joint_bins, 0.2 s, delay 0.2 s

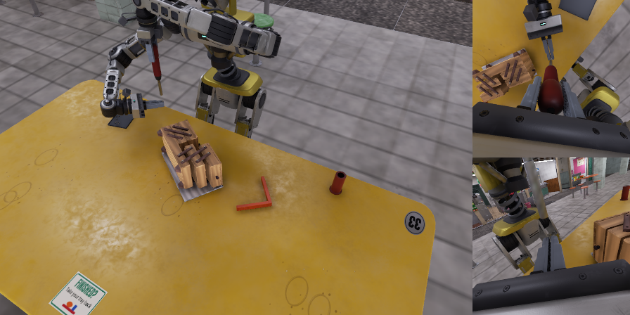R joints 48 44 -66 81 -36 100 -102, 322 -132 160, -71 70 -12, 70 71 0, 2. L joints 120 -8 -82 80 -62 97 21, 315 -126 381, 2 -2 -100, -94 -34 -1, 34. Torso joints 398. Base. Camera 1148 668 1008, -60 -32 -73, -47 88 0

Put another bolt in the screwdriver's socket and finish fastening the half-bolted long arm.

128 128 128 128 128 128 128 1 125 129 126 133 126 124 130 1 128 128 128 128
